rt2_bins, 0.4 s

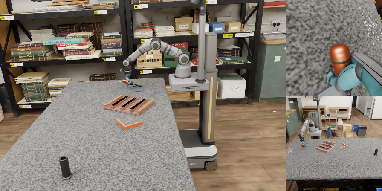R 539 -46 32, -28 51 -81, 34 -74 -58, 0, tips 13 34 102, 18 40 103, 4 37 101. Base. Camera 360 2041 743, 3 -93 -36, -100 -1 -6

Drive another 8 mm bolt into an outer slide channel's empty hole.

0 135 128 128 128 128 128 255 128 128 128 128 128 128 128 128 128 128 128 128
